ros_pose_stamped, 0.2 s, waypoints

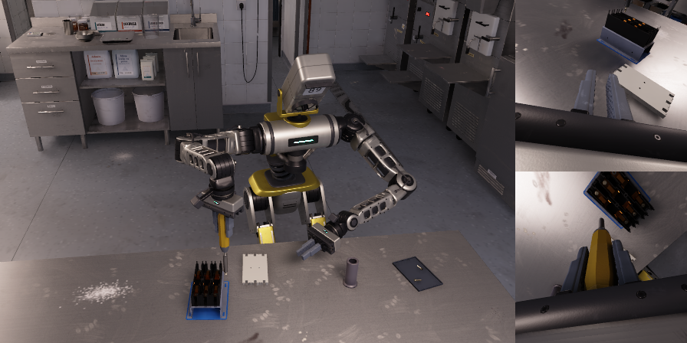R 510 -392 1041, 0 0 -100, -77 -63 0, 30. L 458 -124 854, 34 -91 -23, -94 -35 0, 15. Base. Camera 1615 -610 1864, -84 24 -49, 28 96 0
right_pose: {position: {x: 0.5098, y: -0.3921, z: 1.0411}, orientation: {x: -0.904, y: 0.428, z: 0.001, w: 0.000}}
right_gripper: {position: 0.0297}
left_pose: {position: {x: 0.4575, y: -0.1237, z: 0.8539}, orientation: {x: 0.644, y: -0.447, z: 0.510, w: 0.354}}
left_gripper: {position: 0.0154}
base: {forward: 0.0000, left: 0.0000, turn_left: 0.000}

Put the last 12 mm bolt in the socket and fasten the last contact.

right_pose: {position: {x: 0.5212, y: -0.4694, z: 1.0447}, orientation: {x: -0.906, y: 0.424, z: -0.002, w: 0.000}}
right_gripper: {position: 0.0000}
left_pose: {position: {x: 0.4576, y: -0.1242, z: 0.8526}, orientation: {x: 0.645, y: -0.448, z: 0.509, w: 0.354}}
base: {forward: 0.0000, left: 0.0000, turn_left: -0.001}
